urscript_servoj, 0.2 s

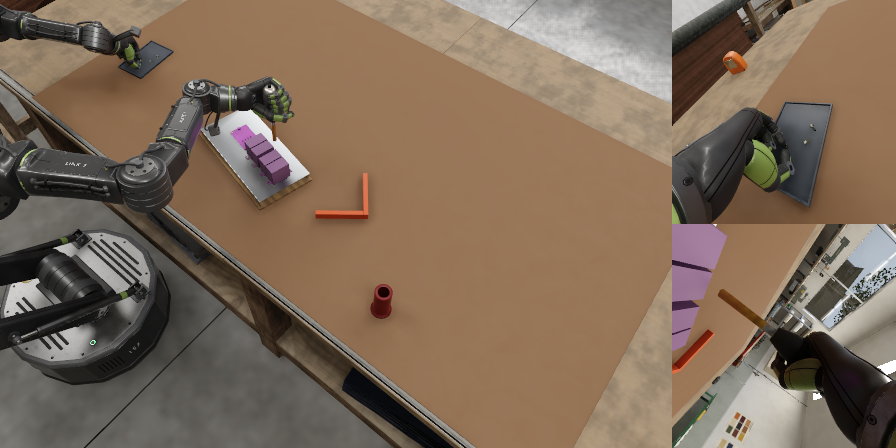R joints 91 63 -101 97 6 -76 6, 584 -524 964, 16 -98 -9, 98 17 -12, 0, tips 36 65 102, 20 36 70, 5 35 70, -9 31 65, -22 30 62. L joints 70 27 -84 90 32 -91 115, 587 144 759, 18 -11 -98, -66 -75 -4, 1, tips 18 -35 106, 18 -58 108, 7 -43 74, -10 -40 66, -21 -38 59. Torso joints 304. Base. Camera -36 -1171 1863, 42 35 -84, 64 -77 0
servoj([1.5926, 1.1063, -1.7612, 1.6974, 0.0982, -1.3331, 0.0975]) # right
rq_move(255) # right
set_thumb([0.036, 0.065, 0.102]) # right
set_index([0.020, 0.036, 0.070]) # right
set_middle([0.005, 0.035, 0.070]) # right
set_ring([-0.009, 0.031, 0.065]) # right
set_little([-0.022, 0.030, 0.062]) # right
servoj([1.2261, 0.4775, -1.4618, 1.5643, 0.5569, -1.5925, 2.0043]) # left
rq_move(254) # left
set_thumb([0.018, -0.035, 0.106]) # left
set_index([0.018, -0.058, 0.108]) # left
set_middle([0.007, -0.043, 0.074]) # left
set_ring([-0.010, -0.040, 0.066]) # left
set_little([-0.021, -0.038, 0.059]) # left
set_torso([0.304])
set_base([0.000, 0.000, 0.0000])

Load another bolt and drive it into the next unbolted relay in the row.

servoj([1.5943, 1.1065, -1.7586, 1.6975, 0.1046, -1.3322, 0.0959]) # right
set_thumb([0.034, 0.069, 0.099]) # right
set_index([0.021, 0.043, 0.056]) # right
set_middle([0.005, 0.044, 0.059]) # right
set_ring([-0.010, 0.041, 0.052]) # right
set_little([-0.021, 0.041, 0.051]) # right
servoj([1.2191, 0.4728, -1.4645, 1.5618, 0.5500, -1.5905, 2.0102]) # left
rq_move(251) # left
set_thumb([0.018, -0.034, 0.107]) # left
set_index([0.019, -0.058, 0.108]) # left
set_middle([0.006, -0.043, 0.074]) # left
set_little([-0.021, -0.039, 0.059]) # left
set_base([0.000, 0.000, -0.0001])
